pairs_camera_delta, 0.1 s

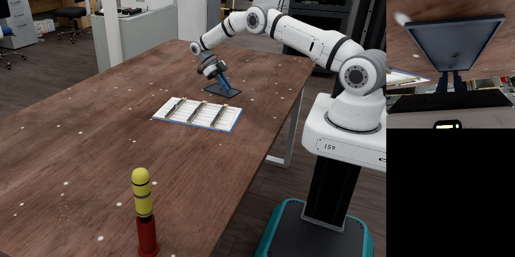R 155 -181 1439, 56 83 -4, 63 -40 67, 13. Base. Camera 603, 0 -86 -51

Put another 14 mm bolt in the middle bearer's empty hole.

position x=+0 y=+4 z=+3
